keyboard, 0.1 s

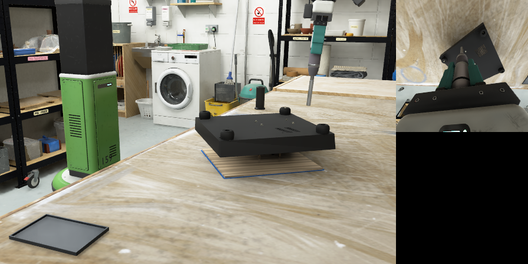R 321 66 1130, -7 100 1, -21 0 -98, 31. Base. Camera 375, 0 26 97, 100 0 0

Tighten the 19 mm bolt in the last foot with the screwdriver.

> a6 r1 w21 x31
